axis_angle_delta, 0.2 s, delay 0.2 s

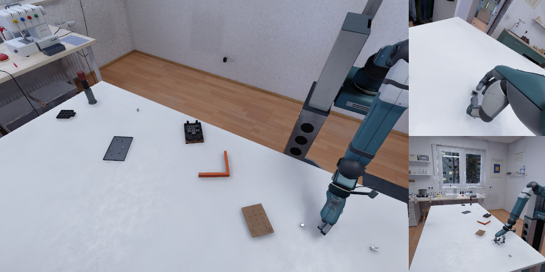R 74 -598 10, 19 -5 -98, -27 -96 0, 10, tips 17 29 106, 18 65 108, 7 43 74. Base. Camera -160 -1093 780, -34 62 -71, 86 50 2

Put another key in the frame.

position: -0.2 -0.6 -1.0; rotation: -0.82 -0.51 0.25 0.1; gripper: 0.9; thumb: 0.0 0.0 0.0; index: 0.0 0.0 0.0; middle: 0.0 0.0 0.0
base: 0.0 0.0 0.0
